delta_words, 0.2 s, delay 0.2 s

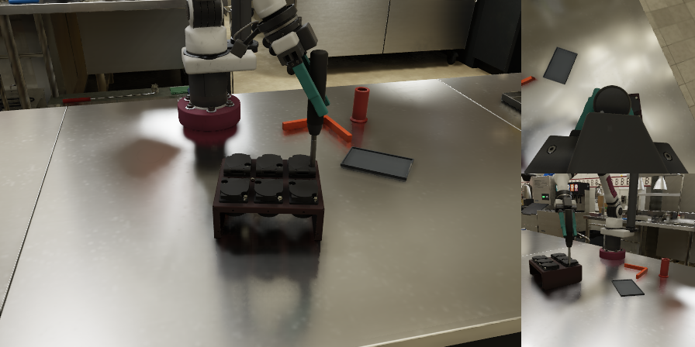R 109 315 774, 49 86 -11, -20 -1 -98, 30. Camera 531, 0 51 86, 100 -1 0

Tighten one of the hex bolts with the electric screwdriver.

R down 2 tipaway 0 close 30
